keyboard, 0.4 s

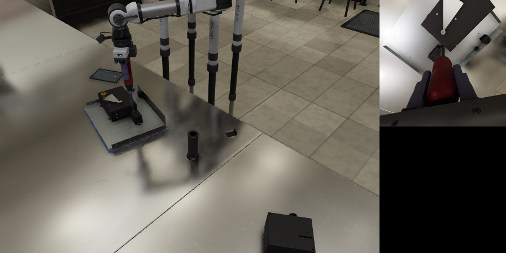R -238 635 1067, 1 100 -1, 6 1 100, 35. Base. Camera 856, 0 64 77, 100 0 0

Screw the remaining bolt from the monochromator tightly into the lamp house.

> a1 f20 x10
